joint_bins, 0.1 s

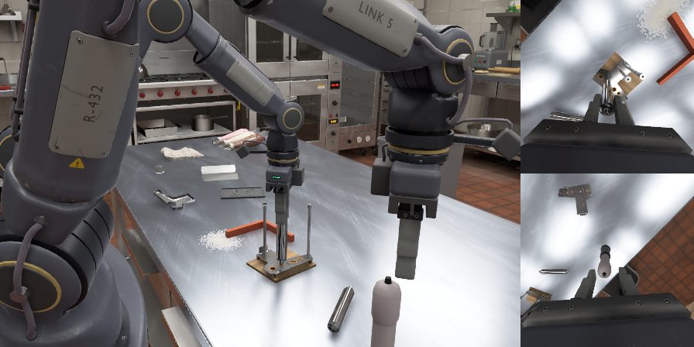R joints 27 15 21 97 -27 69 49, 432 -331 278, -1 0 -100, -71 -71 1, 42. L joints -33 52 -37 87 12 50 138, 527 133 141, 0 0 -100, 67 75 0, 24. Torso joints 530. Base. Camera 68 -685 529, 42 86 -30, 90 -44 0

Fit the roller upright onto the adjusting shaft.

128 128 128 128 128 128 128 97 129 129 128 128 128 128 128 0 128 128 128 128
